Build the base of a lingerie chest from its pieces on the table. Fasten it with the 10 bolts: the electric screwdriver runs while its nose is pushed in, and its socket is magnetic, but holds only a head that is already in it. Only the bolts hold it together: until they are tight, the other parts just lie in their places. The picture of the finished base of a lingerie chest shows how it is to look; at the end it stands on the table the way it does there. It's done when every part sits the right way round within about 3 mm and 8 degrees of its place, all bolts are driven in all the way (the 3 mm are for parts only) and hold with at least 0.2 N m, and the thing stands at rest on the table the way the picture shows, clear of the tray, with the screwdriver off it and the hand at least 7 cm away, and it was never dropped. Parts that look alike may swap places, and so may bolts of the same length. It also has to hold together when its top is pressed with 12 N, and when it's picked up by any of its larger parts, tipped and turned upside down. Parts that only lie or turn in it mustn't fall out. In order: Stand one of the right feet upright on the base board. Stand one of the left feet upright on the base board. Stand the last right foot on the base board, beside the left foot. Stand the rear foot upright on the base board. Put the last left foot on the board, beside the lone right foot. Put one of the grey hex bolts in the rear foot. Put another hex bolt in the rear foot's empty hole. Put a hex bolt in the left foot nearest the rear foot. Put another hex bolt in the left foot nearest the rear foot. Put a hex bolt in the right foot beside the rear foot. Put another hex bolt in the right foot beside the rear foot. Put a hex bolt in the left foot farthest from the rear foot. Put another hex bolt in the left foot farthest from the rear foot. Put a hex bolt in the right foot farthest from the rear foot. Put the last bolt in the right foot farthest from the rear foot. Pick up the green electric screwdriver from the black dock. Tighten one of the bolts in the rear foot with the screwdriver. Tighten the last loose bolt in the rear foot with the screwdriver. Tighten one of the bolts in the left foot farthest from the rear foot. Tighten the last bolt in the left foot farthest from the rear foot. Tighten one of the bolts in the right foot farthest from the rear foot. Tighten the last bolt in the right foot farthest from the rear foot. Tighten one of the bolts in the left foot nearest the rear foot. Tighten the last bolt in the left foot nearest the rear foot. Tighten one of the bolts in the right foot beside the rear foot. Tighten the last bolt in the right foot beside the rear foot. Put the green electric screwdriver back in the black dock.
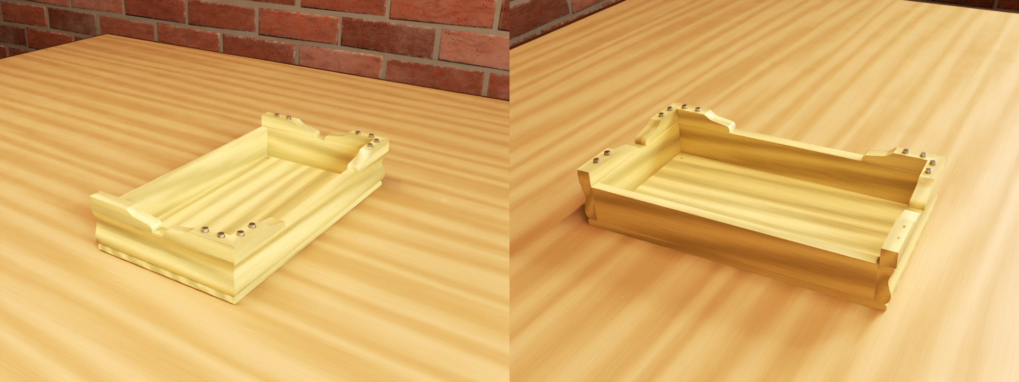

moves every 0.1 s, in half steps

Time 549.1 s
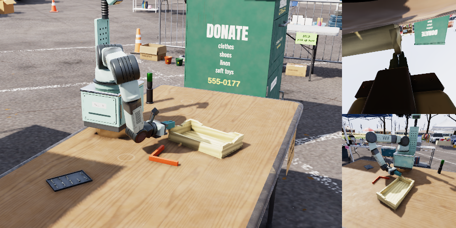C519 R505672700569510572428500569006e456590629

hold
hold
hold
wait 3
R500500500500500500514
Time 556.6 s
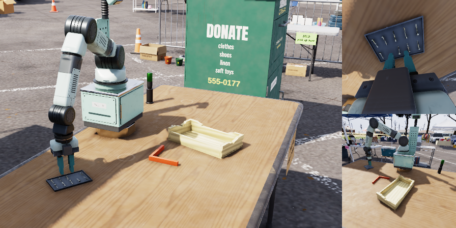C519 R401684601500600500413500451028e415554637

hold
hold
hold
R500502500500500500483
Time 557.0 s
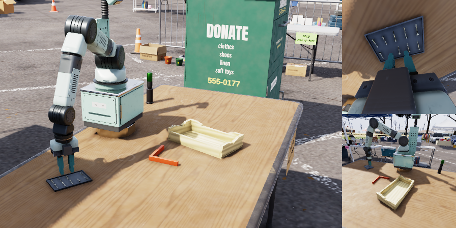C519 R401684601500600500413500451028e415554637

R498504500
R498508502
R498510502
R500512500
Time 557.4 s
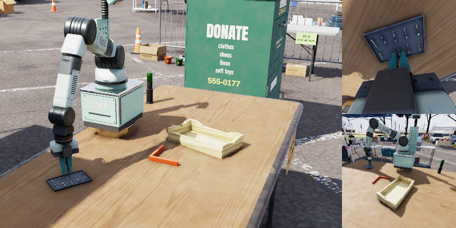C519 R401686601500600500413500451011e415555637

R500512500
R500512500
R500512500
R500510500
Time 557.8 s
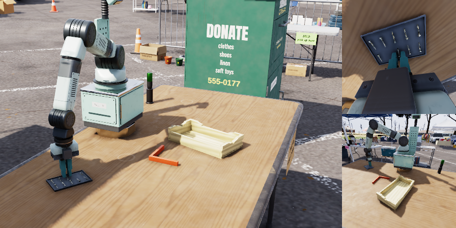C519 R401688601500600500413500451011e414557636

R500510500
R500510500
R500508500
R498506500
